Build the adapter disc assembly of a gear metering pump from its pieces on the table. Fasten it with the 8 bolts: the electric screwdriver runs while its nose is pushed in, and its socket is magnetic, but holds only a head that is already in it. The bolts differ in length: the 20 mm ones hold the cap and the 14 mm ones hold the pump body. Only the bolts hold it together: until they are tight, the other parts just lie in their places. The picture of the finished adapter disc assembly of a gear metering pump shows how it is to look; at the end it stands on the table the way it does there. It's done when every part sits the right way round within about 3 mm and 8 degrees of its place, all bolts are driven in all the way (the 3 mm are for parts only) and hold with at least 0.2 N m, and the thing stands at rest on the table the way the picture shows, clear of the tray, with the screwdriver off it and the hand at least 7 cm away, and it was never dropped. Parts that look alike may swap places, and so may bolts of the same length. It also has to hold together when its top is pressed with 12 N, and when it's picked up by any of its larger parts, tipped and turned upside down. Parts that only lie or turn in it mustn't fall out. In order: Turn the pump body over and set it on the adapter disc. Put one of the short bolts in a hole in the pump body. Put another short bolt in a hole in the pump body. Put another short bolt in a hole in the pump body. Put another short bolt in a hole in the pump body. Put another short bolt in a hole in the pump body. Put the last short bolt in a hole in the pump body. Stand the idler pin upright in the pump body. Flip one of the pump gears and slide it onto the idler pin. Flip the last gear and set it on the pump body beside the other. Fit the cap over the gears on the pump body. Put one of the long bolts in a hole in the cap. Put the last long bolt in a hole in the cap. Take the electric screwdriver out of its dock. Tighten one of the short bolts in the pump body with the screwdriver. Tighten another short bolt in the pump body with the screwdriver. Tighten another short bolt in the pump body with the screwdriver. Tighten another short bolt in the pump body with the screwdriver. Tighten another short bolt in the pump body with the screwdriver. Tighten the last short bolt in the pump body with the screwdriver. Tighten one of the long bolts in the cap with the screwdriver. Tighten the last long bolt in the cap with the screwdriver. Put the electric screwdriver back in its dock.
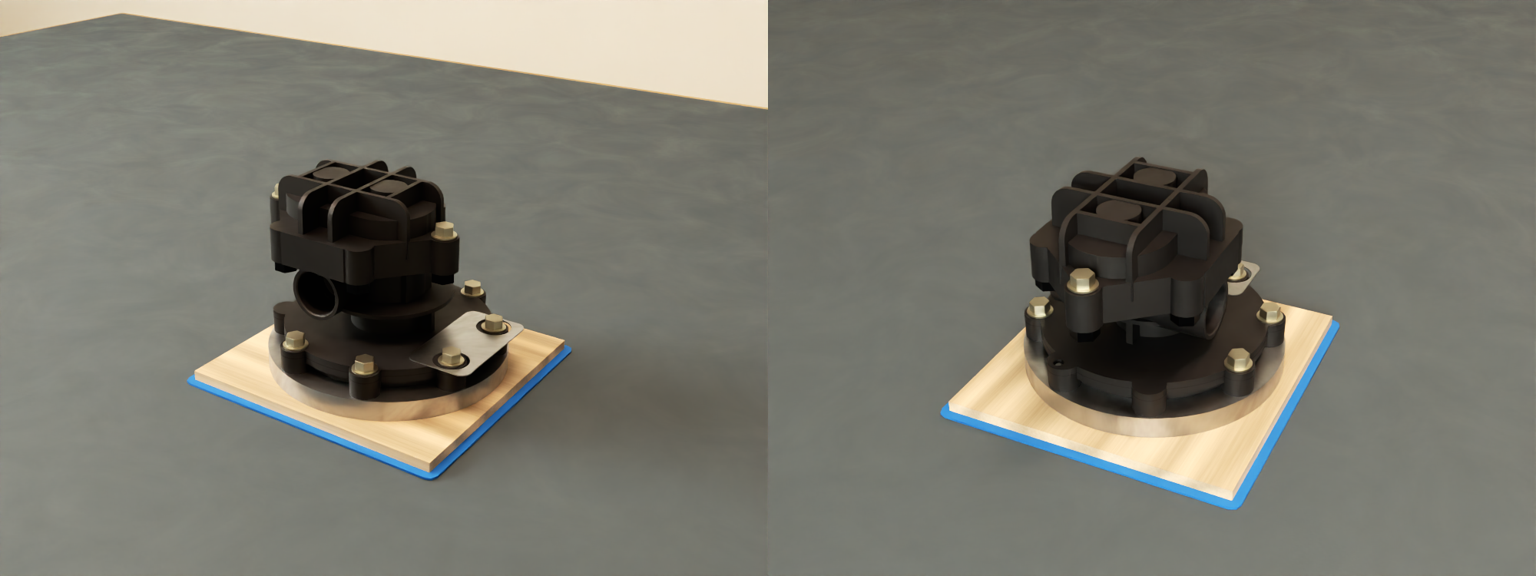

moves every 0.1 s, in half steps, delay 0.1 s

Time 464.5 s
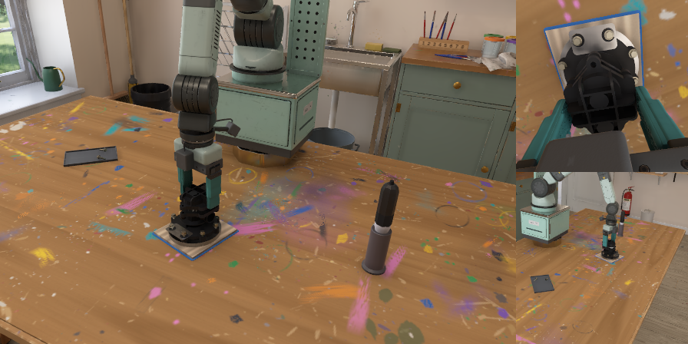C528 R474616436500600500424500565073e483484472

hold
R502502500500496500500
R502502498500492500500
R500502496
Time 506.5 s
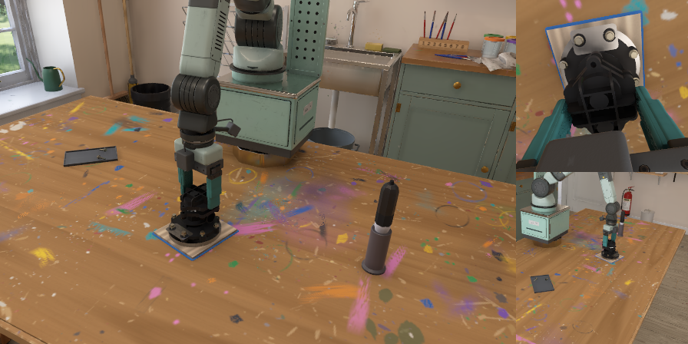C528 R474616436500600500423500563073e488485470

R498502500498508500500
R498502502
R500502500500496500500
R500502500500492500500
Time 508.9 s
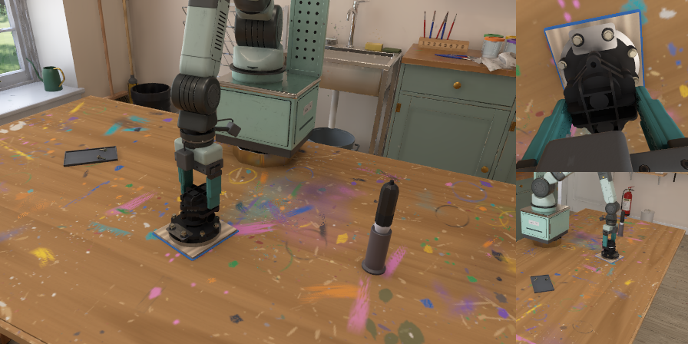C528 R474616436500600500424500565073e488484471

R502504498500502500500
R502502498500508500500
R500502498
R500502498498498500500
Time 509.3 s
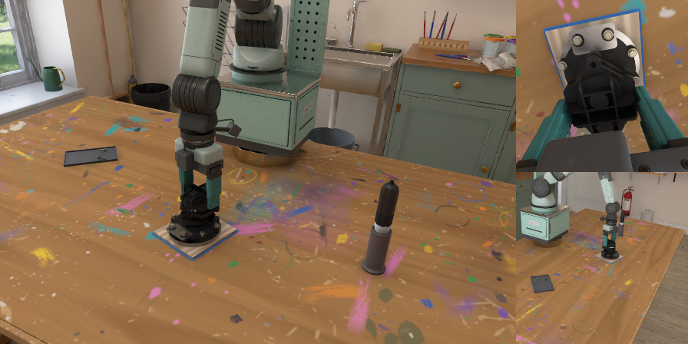C528 R475616436500600500425500566073e489485470

R500502496498492500500
R498502496
R496502498500502500500
R496502498500506500500
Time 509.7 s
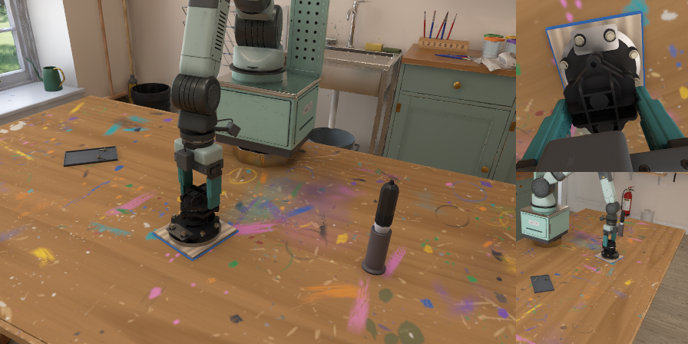C528 R474616435500600500423500564073e488485470

R496502500498506500500
R496502500498500500500
R496502502500494500500
R498502502500494502500
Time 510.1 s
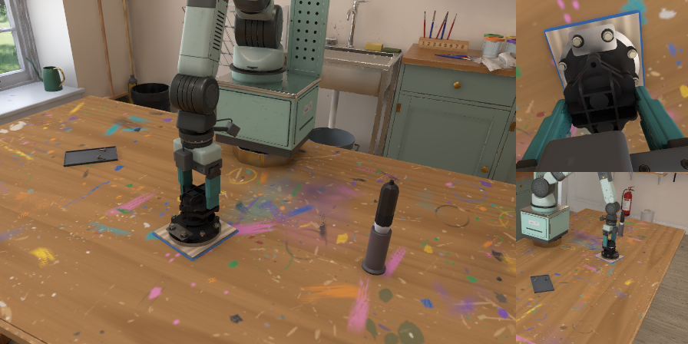C528 R474616436501600500424501565073e487484471

R500502502500500502500
R500502504500504502500
R498502502500504500500
R498504502
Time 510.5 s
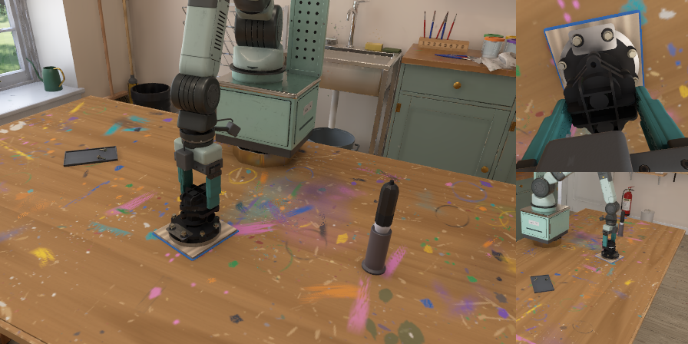C528 R474616436500600499424500565073e488484471

hold
hold
hold
R500500502
R500496502500498502500
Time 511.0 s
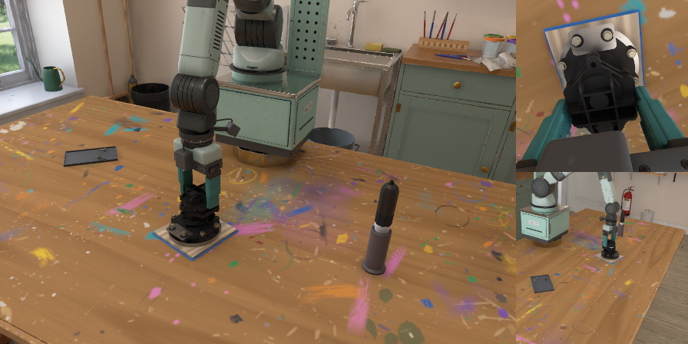C528 R474616436500600499424501566073e487484471

R498494500
R498492500
R500490500500498500500
R500490500
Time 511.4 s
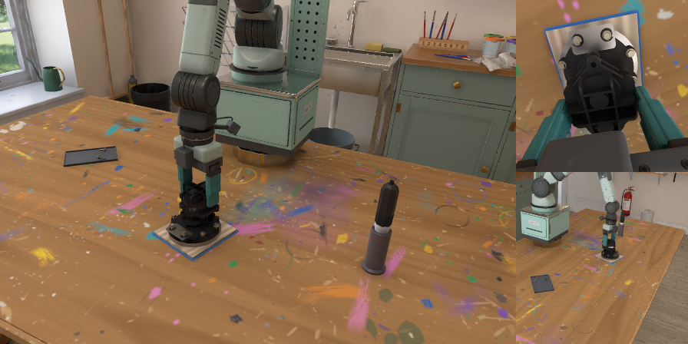C528 R474615436500600499424500565073e488484471

R500492498
hold
R500498500
hold
hold
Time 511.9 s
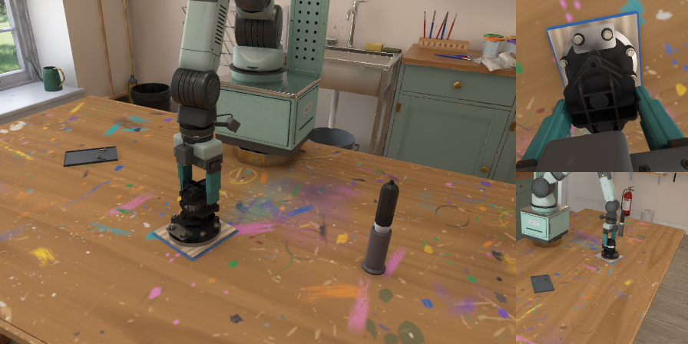C528 R474613436500600499423500564073e488483472

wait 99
R500498500
R500494500
R500488500
R500484500
R504486496
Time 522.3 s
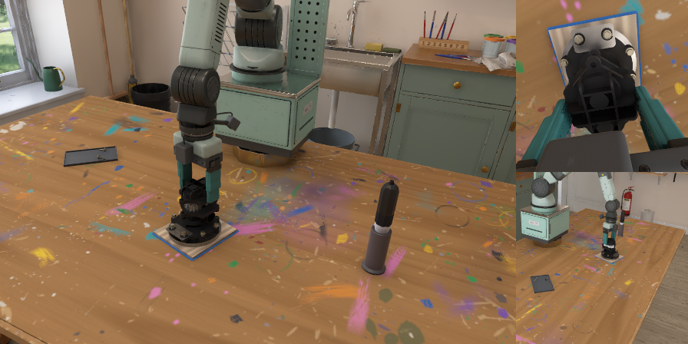C528 R474612436500600499423500564073e489482473

R507490487
R513494474
R520498464
R525500455
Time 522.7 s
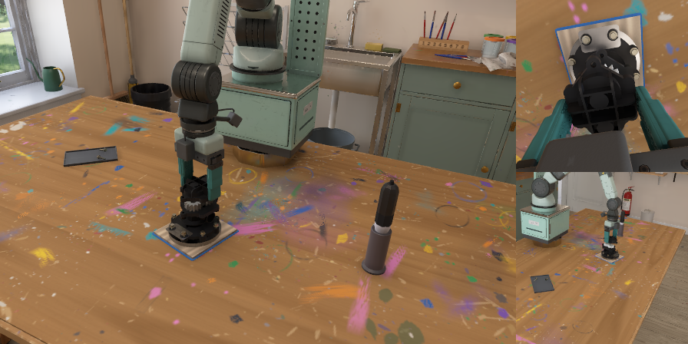C528 R476610433500600499423500564073e490481473

R527500453
R529500451
R527502453
R520502466
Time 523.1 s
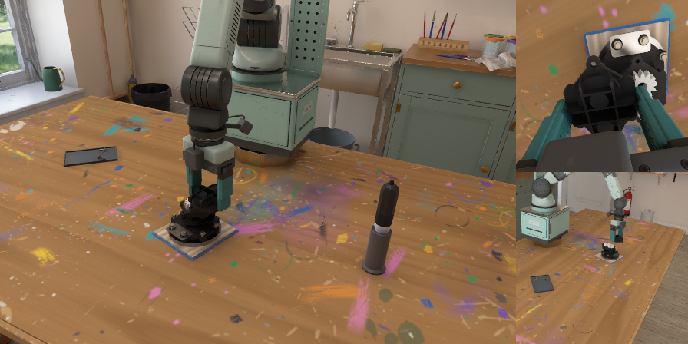C528 R482610423500600499423500564073e495485469

R512502477
R505502487
R502500496
hold
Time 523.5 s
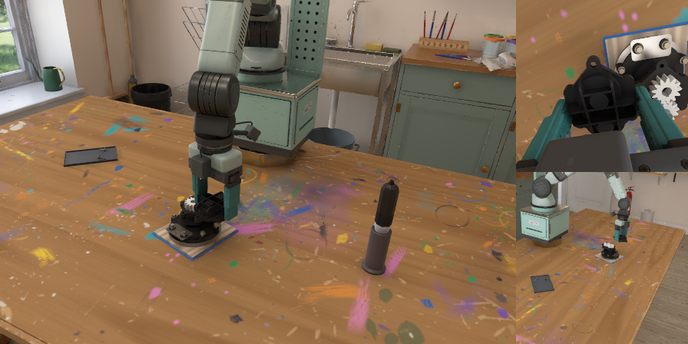C528 R485610417500600500423500564073e498487467

hold
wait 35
R498500502
R495500509
R490500519
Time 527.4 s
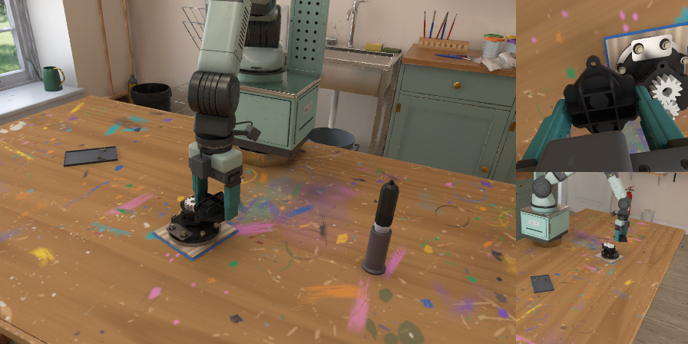C528 R485610418500600499423500564073e497487467

R481500532
R474500541502502500500
R471500547
R473500549
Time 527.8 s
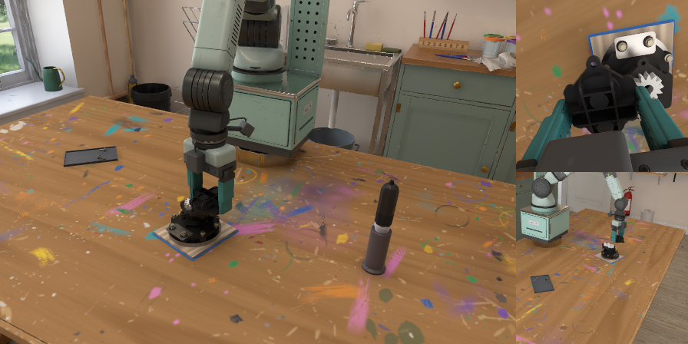C528 R481610424500600500424500565073e495485469

R475500547
R478498537
R485498526500502502500
R494498515
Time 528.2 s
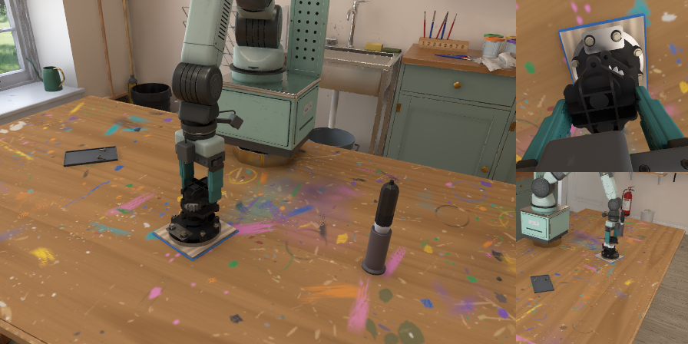C528 R475610433500600500424500565073e490481473

R499498506500500500500
R498500502
hold
hold
